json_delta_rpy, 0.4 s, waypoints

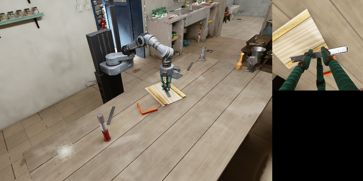R 634 77 904, 0 0 -100, 100 -8 0, 33. Base. Camera 1295 -756 1657, -64 51 -58, 68 73 -10

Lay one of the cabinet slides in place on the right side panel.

{"arm": {"position": {"x": 6.8, "y": 24.3, "z": -26.4}, "rotation": {"roll": 0.1, "pitch": -0.2, "yaw": -29.5}, "grip": 0.19}, "base": {"forward": 0.0, "left": -0.2, "turn_left": 0.0}}
